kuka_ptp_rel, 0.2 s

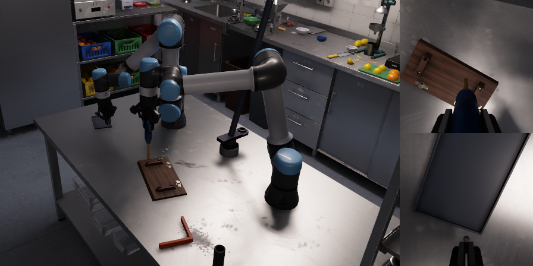R joints -43 1 136 131 91 -138, 405 -563 812, -8 7 -99, -99 -9 8, 2. L joints 39 16 83 100 91 50, 450 -65 1032, 2 0 -100, 20 -98 0, 32. Camera 1267 1269 1892, -56 -67 -50, -79 62 5

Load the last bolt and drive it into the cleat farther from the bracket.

R: PTP_REL {A1 5.54, A2 2.02, A3 -3.71, A4 -8.88, A5 -1.33, A6 18.00}
R: GRIP(0.2)
L: GRIP(22.6)
